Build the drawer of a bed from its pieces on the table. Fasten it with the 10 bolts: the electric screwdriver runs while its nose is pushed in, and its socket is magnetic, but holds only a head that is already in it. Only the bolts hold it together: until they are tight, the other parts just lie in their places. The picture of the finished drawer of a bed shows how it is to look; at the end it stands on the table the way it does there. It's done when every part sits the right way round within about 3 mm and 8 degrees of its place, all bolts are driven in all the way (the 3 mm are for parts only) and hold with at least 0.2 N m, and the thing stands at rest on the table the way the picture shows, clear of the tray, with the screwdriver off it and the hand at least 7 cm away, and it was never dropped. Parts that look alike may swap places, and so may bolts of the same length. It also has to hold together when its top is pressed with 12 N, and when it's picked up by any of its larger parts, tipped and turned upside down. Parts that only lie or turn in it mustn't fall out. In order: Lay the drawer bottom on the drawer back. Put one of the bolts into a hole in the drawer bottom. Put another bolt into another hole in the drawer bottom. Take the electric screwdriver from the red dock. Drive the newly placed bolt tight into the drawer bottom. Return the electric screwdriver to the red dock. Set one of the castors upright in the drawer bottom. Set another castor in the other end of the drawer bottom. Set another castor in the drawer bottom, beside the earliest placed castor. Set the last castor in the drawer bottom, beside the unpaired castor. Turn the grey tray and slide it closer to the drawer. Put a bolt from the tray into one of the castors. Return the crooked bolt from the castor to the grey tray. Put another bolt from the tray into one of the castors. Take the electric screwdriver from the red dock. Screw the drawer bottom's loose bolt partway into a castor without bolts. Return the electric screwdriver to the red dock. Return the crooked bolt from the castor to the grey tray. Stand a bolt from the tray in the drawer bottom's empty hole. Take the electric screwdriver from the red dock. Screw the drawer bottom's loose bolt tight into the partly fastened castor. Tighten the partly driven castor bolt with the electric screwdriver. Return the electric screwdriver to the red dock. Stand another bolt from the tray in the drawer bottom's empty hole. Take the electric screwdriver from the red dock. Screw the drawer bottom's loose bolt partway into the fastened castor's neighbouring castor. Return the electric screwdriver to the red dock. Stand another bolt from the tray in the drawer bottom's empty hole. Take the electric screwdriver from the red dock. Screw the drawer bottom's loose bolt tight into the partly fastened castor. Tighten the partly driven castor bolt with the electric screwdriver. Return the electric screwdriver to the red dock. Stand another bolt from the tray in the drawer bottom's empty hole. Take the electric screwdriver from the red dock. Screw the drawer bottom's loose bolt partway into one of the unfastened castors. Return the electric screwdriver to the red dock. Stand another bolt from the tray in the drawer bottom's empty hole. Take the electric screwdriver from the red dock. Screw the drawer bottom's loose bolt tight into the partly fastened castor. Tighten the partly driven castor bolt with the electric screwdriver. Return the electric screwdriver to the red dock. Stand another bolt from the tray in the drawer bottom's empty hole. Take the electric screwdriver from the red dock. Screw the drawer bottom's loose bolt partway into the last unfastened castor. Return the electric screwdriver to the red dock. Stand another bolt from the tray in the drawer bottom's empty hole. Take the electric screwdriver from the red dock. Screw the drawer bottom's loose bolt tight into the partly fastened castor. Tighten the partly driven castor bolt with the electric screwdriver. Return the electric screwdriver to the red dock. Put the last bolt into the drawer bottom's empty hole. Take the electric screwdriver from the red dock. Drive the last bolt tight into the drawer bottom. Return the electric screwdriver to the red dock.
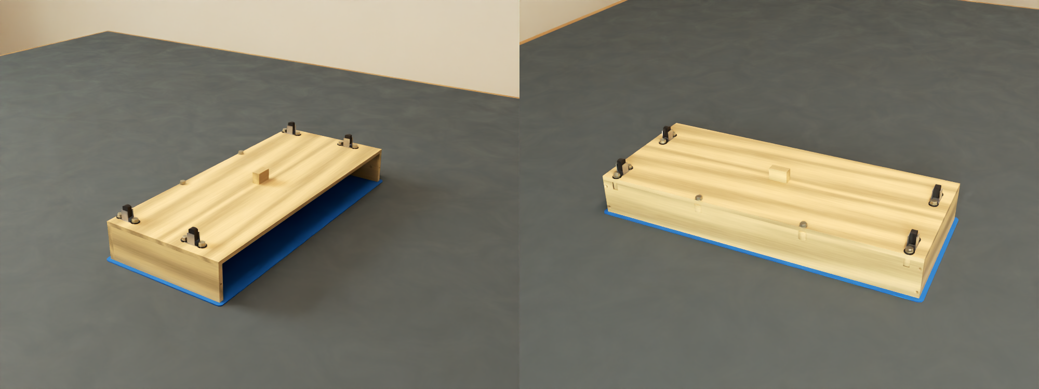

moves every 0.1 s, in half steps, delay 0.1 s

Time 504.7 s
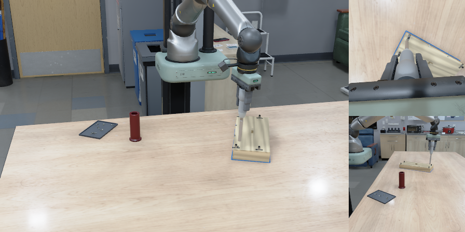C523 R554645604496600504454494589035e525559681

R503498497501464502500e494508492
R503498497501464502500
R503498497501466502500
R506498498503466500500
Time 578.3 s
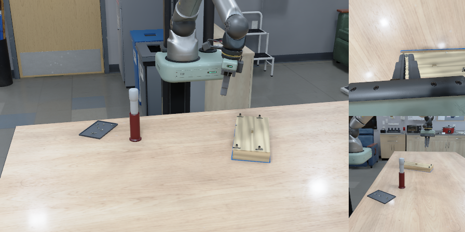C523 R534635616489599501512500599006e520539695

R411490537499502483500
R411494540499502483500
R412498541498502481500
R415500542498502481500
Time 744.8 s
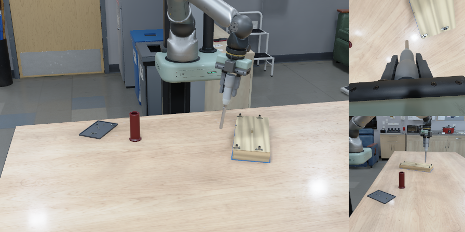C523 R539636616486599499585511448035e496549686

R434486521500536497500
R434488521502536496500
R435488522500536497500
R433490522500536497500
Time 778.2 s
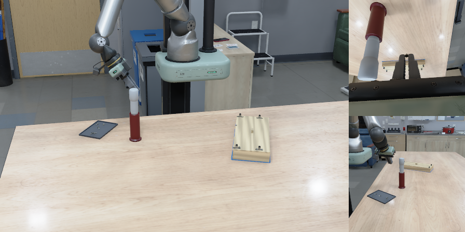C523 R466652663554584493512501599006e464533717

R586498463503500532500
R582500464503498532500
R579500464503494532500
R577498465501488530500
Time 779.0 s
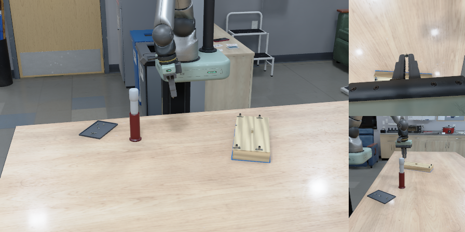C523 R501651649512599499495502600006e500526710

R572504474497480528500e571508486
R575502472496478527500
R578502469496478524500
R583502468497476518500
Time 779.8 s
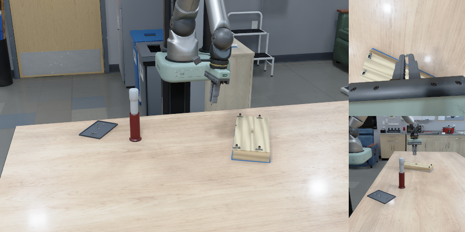C523 R537654635489599493458502591006e526533703

R580544471500478500500
R565554475499482498500
R542558481499488498500
R522554489499492498500
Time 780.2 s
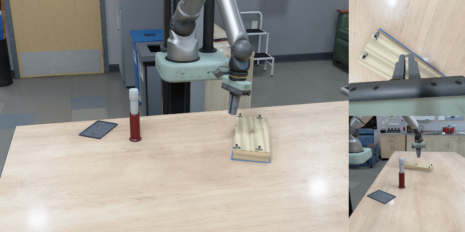C523 R551665630490599492446501584006e534543695

R508544494
R500530500
R498516501
R500504500
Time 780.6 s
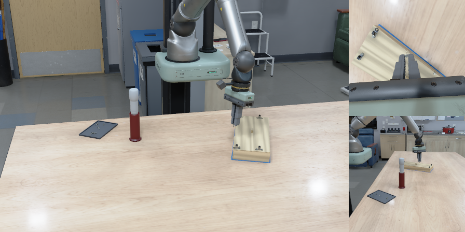C523 R552672629491599491445502583006e535547692

hold
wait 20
R501506502501500502500
R505518506
R508526506500500503500
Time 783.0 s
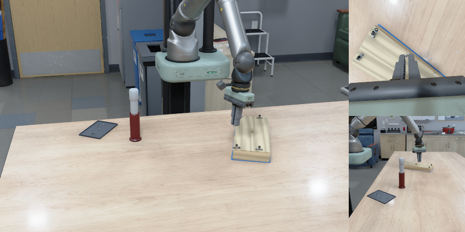C523 R553673630490599492445501583006e536548692

R509528505
R507526502
R501522502
R500518500
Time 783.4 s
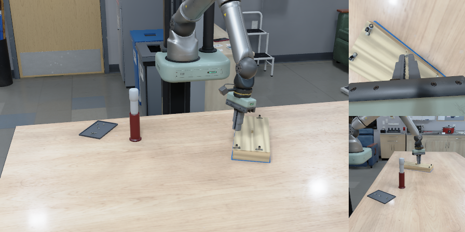C523 R554679631489599492445501583006e539552690

R500512500
R500510497
R502510499e498508494
R500510500
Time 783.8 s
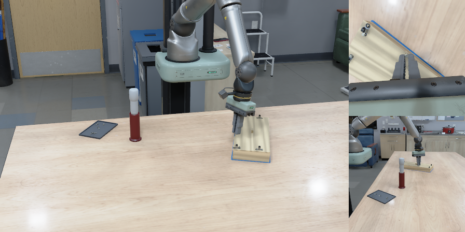C523 R554682630489599492445501583006e539554689

hold
hold
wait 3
R498502501
R498504501
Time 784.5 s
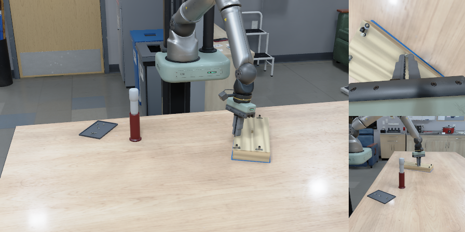C523 R554683630489599491445501583006e539554689

R498504501
R498504501
R498504501
hold
hold
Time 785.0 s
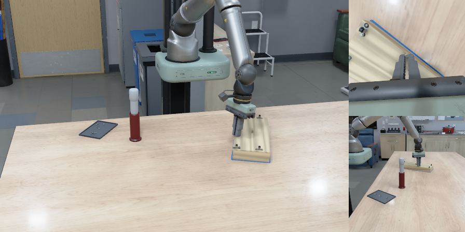C523 R554683630489599491445501583006e539555688

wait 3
R498502501
hold
R500500500
R500500500501500502514
R500500500500500500505
R500500500
hold
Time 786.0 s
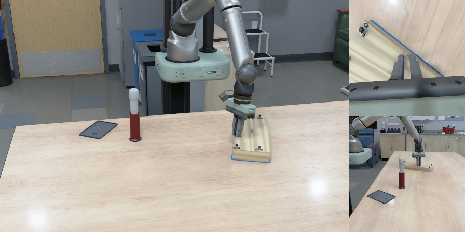C523 R554684630489599491445501583011e539555688

hold
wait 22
R500490500
R498470501
R490450503500498500540
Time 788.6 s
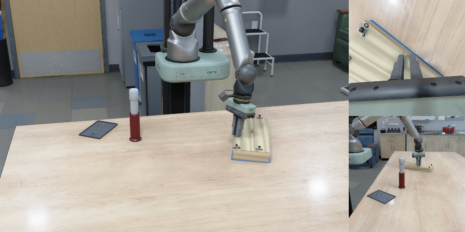C523 R554682630489599491445501583011e539553690

R476434502502494499540
R457428504502490499531
R435430507502486499500
R419440512503482497500
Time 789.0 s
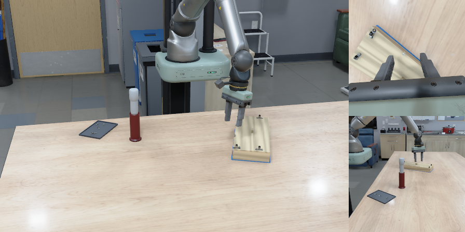C523 R547667631490599491440501580060e529541695

R412452516505480496500
R409460518505480496500
R409464518503482497500e427468524
R407466517504482499500
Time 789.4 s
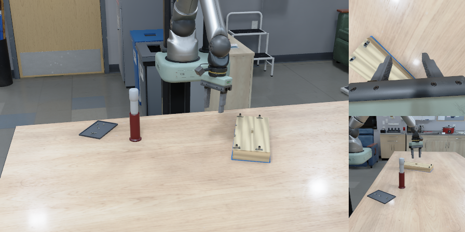C523 R528657634494600492429501570060e513533701

R408466514504482499500
R409466513503482497500
R408466511505482496500
R408466511506480498500
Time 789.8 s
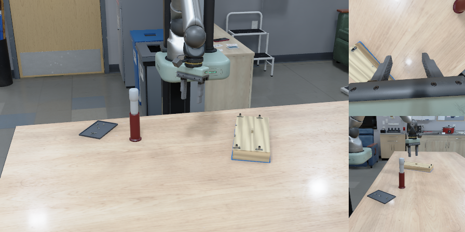C523 R510650637496600494421501561060e503529706

R408466514504480499500
R409468518503482497500
R407468517503482497500
R406470515504482499500
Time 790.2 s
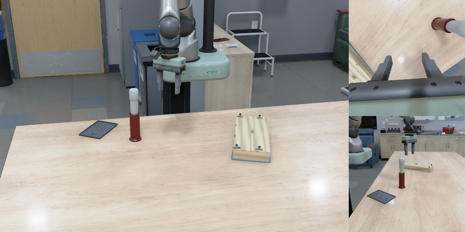C523 R486642640499600497412501547060e490525713

R409472515504482499500
R415476516503484500500
R423482514503490500500
R439492511503494500500
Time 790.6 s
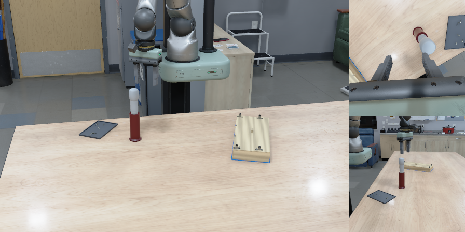C523 R467636644500600499406500535060e483525717

R460506507e476506502
R478512505
R491508502
R498502501
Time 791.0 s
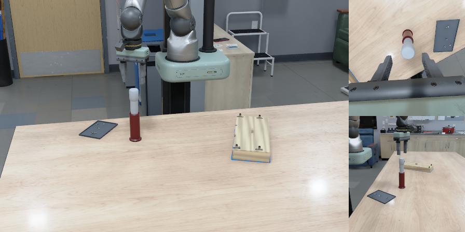C523 R459637645500600500406500534060e479526717

hold
hold
hold
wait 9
R500508500500500500496
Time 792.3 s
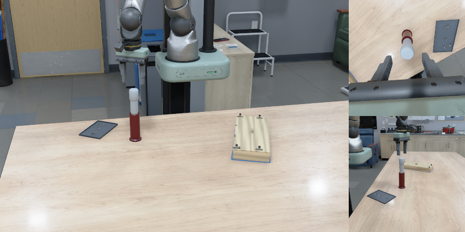C523 R459637645500600500406500534060e479526717

R499524498
R499544498
R498562501
R498572504
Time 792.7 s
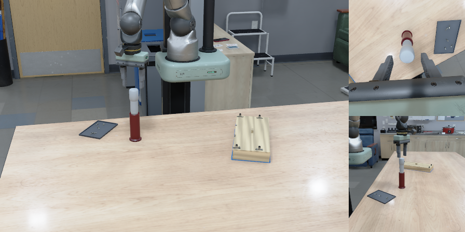C523 R459644645500600500406500534056e477529713

R498570501
R500560500
R500544500
R498528501
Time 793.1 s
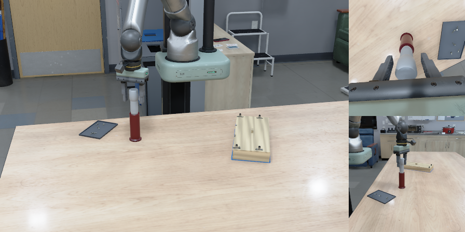C523 R459658646500600500406500534056e474535706

R498512501
R500502500
R500500500500500500460
R500500500500500500460
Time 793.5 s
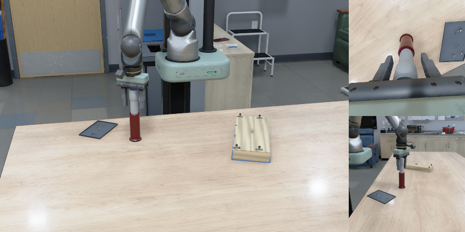C523 R459661646500600500406500534055e474536706

R500500500500500500460
hold
hold
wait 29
R500486500
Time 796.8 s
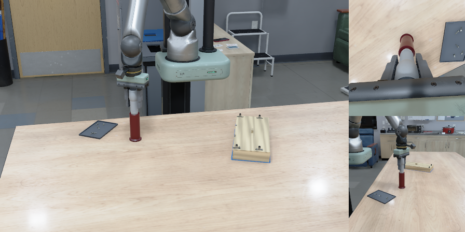C523 R459661646500600500406500534035e474536706

R499464498
R500440497
R502422499
R500408500
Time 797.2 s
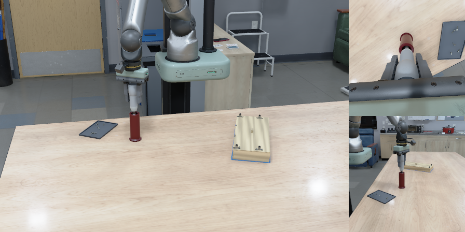C523 R459654645500600500406500534035e476533709

R500400500
R516412497500504500500
R540432493500510500500
R561460489500518500500
